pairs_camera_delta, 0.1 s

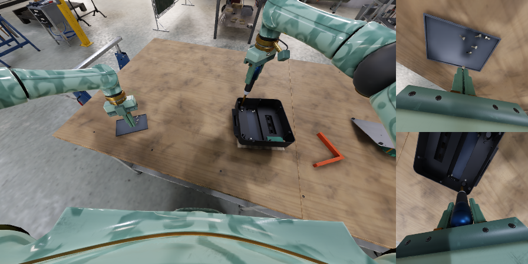R 221 -219 541, 0 54 84, -81 49 -31, 35. L -300 -37 603, 10 72 69, 94 -30 17, 2. Base. Head 3 58. Camera 537, 0 -53 -85

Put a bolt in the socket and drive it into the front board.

R: position x=+0 y=+3 z=+6 rotation rx=-0.3 ry=-0.1 rz=+0.1 grip=-9 | L: position x=+31 y=-11 z=-18 rotation rx=+4.5 ry=+5.9 rz=+1.0 grip=-2 | base forward=+0 left=+0 turn_left=+0.0
